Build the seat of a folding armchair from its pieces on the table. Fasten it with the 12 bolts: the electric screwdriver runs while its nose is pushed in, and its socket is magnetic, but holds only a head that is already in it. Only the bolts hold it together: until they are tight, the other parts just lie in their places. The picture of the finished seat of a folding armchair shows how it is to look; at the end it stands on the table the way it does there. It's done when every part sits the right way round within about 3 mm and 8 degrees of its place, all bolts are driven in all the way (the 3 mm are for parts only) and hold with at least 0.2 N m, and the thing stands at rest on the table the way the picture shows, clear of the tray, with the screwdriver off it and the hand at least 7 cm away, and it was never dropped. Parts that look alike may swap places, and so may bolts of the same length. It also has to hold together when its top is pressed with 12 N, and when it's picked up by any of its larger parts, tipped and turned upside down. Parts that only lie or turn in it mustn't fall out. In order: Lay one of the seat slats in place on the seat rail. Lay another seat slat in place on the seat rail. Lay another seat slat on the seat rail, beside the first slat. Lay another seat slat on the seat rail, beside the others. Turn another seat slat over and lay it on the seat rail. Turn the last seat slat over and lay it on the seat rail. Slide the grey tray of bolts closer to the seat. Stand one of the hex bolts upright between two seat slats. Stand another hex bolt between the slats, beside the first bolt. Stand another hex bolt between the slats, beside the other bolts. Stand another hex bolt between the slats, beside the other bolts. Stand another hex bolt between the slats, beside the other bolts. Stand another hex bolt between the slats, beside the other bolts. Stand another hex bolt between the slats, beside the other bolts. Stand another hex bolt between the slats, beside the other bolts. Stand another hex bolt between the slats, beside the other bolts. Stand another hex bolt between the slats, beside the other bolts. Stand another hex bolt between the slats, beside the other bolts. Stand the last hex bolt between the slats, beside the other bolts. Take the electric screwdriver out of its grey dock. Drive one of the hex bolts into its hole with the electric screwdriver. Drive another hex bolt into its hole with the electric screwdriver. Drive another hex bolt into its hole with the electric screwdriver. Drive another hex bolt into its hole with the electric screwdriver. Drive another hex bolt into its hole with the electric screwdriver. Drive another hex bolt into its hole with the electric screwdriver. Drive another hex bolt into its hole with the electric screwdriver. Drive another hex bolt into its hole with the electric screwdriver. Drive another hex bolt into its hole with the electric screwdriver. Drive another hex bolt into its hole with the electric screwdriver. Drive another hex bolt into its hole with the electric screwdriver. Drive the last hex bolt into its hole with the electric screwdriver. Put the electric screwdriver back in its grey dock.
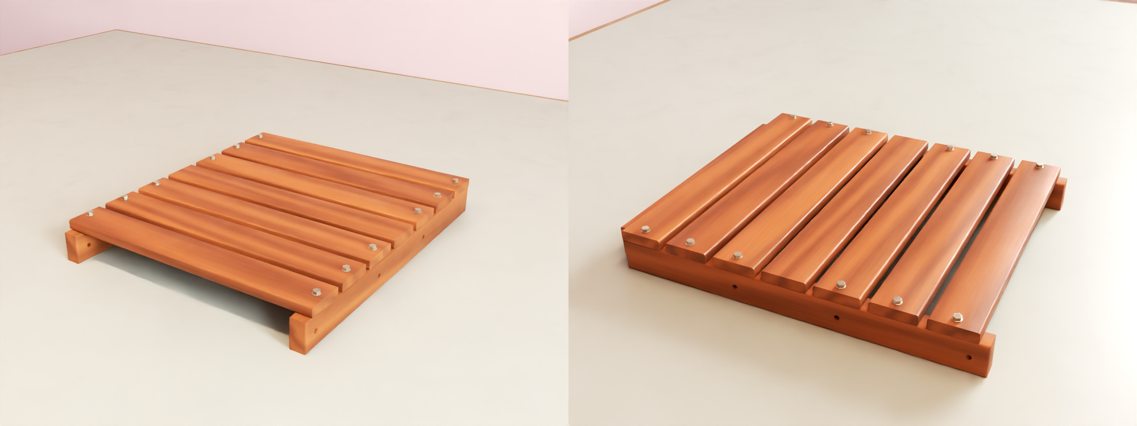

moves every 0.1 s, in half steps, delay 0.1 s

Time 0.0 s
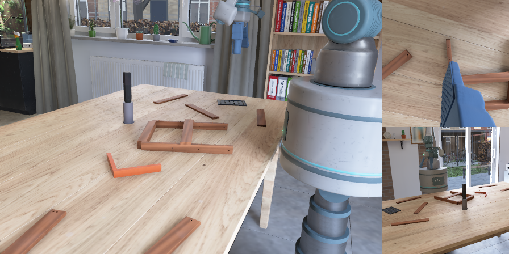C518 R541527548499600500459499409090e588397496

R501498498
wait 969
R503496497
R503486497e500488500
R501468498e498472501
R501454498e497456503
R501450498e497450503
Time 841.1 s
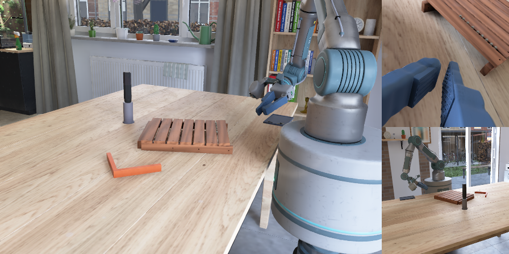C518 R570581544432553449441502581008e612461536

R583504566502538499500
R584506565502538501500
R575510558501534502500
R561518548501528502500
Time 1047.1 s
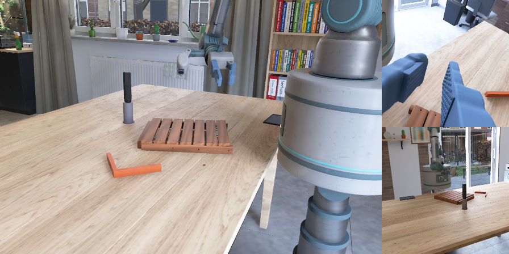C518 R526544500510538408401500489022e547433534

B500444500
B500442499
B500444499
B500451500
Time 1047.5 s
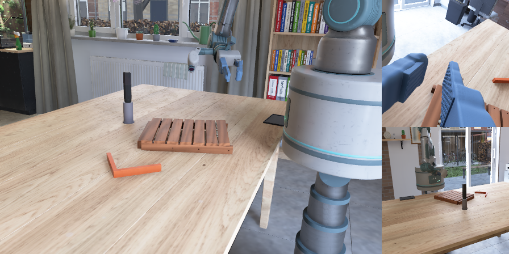C518 R536544523510538408401500489022e557433556

B500462500
B500476500
B500490500
hold
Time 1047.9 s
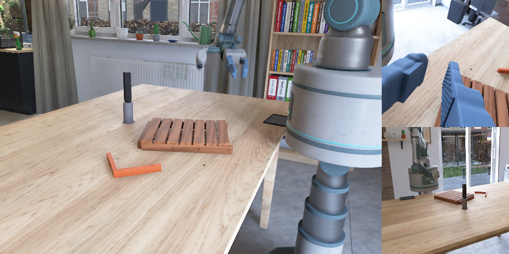C518 R541544536510538408401500490022e561432566

hold
hold
hold
hold
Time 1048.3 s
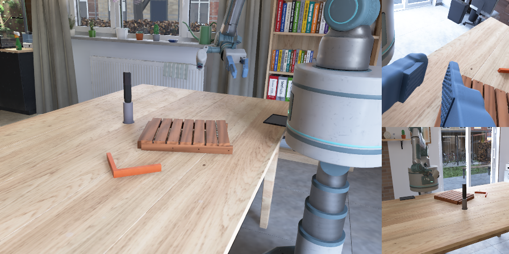C518 R541544535510538408401500489022e561433566

hold
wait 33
R499498498
R490498499503498505500
R477496502508496510528
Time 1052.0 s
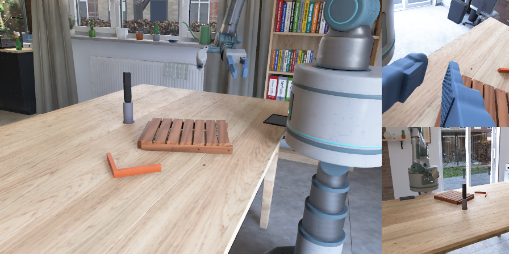C518 R541544535510538408401499489022e561433566

R457494505514492518500
R440494508518488526500
R422494512523484531500
R411494515526480534500
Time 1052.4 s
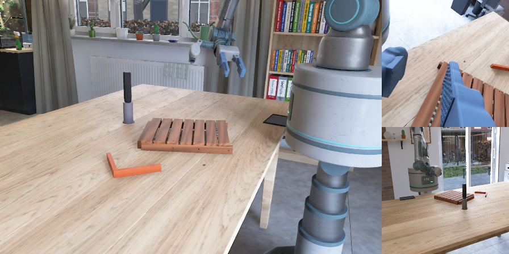C518 R530543537510549413403486481050e558429559

R406496516527478537500
R404496517527476537500
R400494516529472537500
R396492515532470536500
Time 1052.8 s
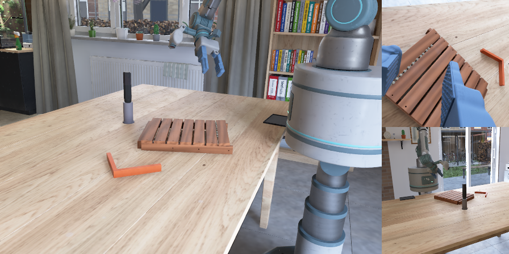C518 R509542542509568427415467459050e553426550

R398492516532470534500
R402492517531468529500
R403494519530466527500
R403494519529466524500
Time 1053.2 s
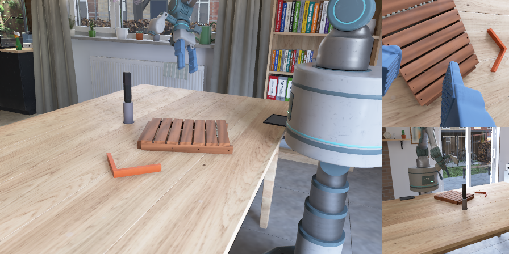C518 R487541545507584447437462432050e547427542

R405494520529466523500
R405492520532464521500
R401492521533460522500
R401494521535458518500
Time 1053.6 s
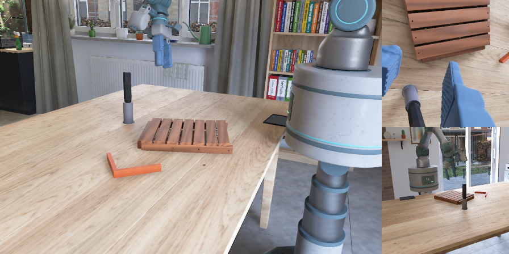C518 R466539550504595468464472411050e539434536

R405496520532462513500
R415500516528466512500
R432506514523472508500
R449512513519478505500
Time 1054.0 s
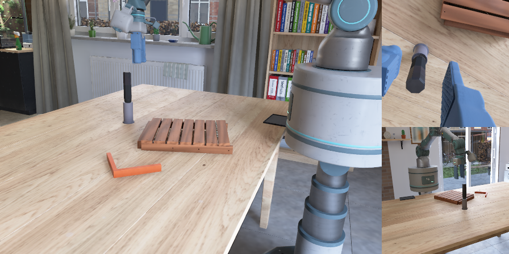C518 R445539553501600490493490401050e530446531

R466518509513486504500
R482518505507492504500
R495514503503496503500
R502508501
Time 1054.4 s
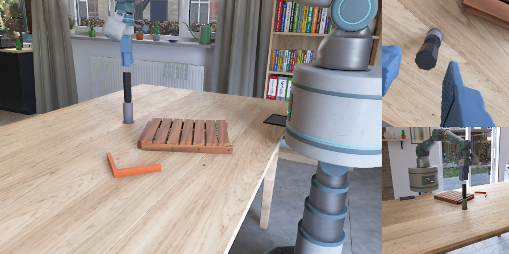C518 R438543555500600499503499400050e527453529

hold
hold
hold
hold
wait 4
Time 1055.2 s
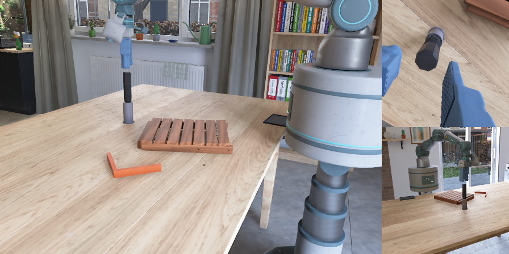C518 R438544555499600499503499400050e527453529

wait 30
R504500501
R504504501
R504512501
R504522501500498500500
R505536504
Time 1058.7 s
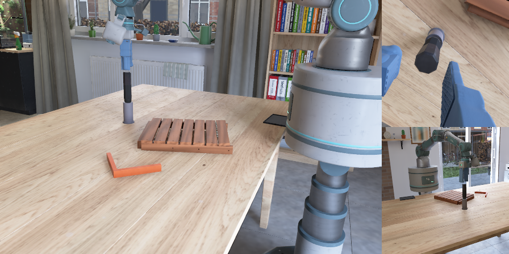C518 R438547555499600499504499400050e526454530

R505546505500498500500
R505550505500498500500
R501548502499498502500
R501544502499498502488
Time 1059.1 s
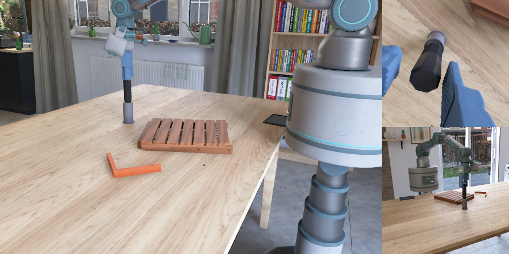C518 R439558556499600499505499400050e525460531

R503536505
R503528505
R501518504
R503510503
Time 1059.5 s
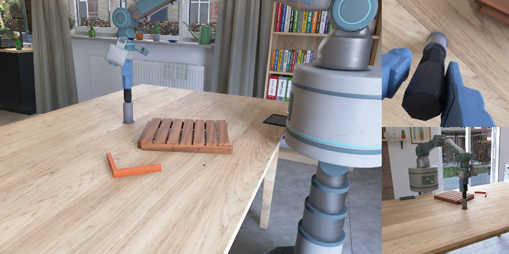C518 R438565557499600498506499400038e524465532

R504504501
R504500501
hold
hold
hold
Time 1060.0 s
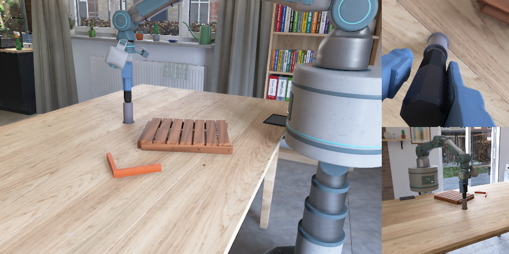C518 R438566557499600499506499400038e524466532

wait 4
R502496499500500500462
hold
hold
R504498499
hold
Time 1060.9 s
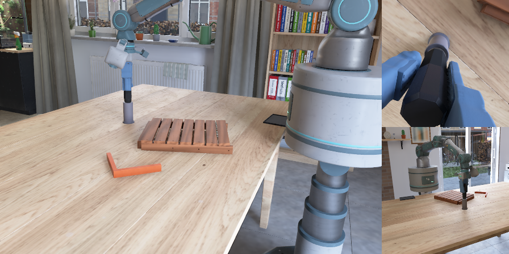C518 R438566558499600499506499400029e524466532

hold
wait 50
R505496497
R504490499
R504480499
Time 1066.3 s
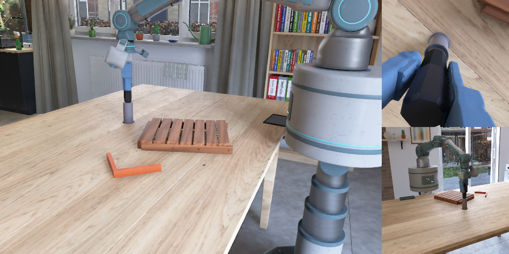C518 R438566558499600499506499400029e524465532

R505464497
R502450499
R502434501
R503424503
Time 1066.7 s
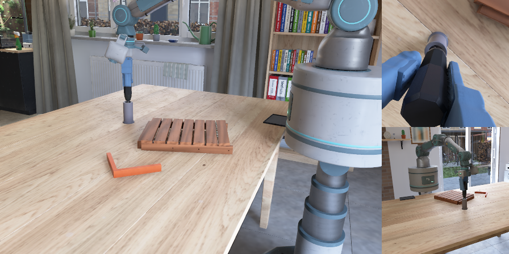C518 R438559557499600498506498400029e525460531

R508422502
R515426498
R532438490
R548452484
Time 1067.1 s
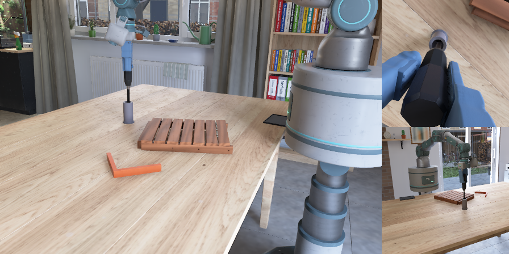C518 R440544557499600498506499400029e529448530

R564466478
R575478475502498501500
R585488469506492502500
R589494464512486501500
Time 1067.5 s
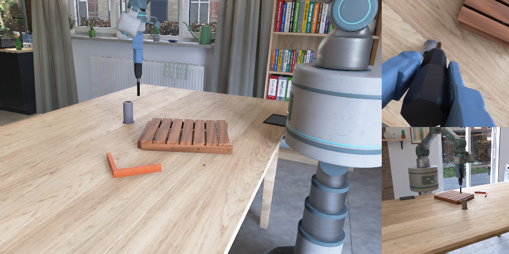C518 R454538552498600500507500400029e539428526

R582496458520474503500
R569496453528464505500
R559494450536458506500
R553492450541454503500
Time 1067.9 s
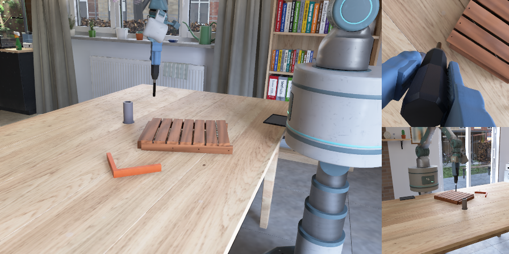C518 R471538543492598516528518406029e550413515

R549488449543452501500
R547488451544454498500
R549488451545456494500
R550490454548456490500
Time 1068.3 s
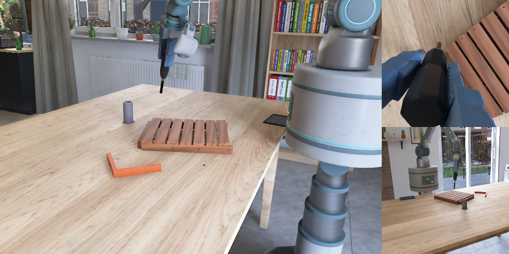C518 R482537532481588543557545432029e556407502

R551488452551456489500
R549488449554458486500
R552488448554462484500
R552490448555466482500
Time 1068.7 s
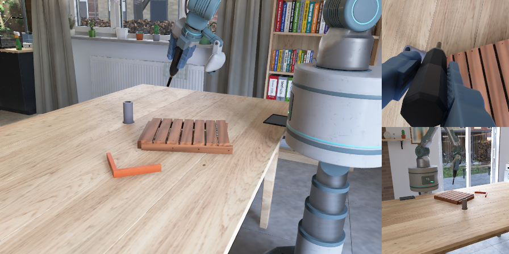C518 R493535521471569566578557475029e557408486

R551492450555472480500
R549492449554476477500
R550490447557478474500
R554488446559482473500
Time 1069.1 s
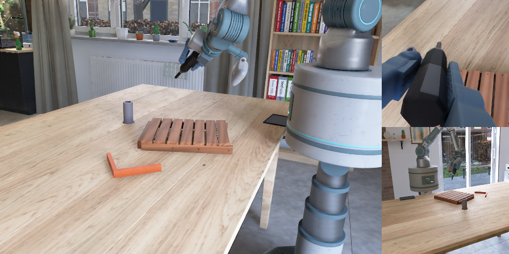C518 R503534510464544582588545515029e554417467

R554488446559486473500
R554488446560490471500
R554488448560494471500
R551488452557496472500
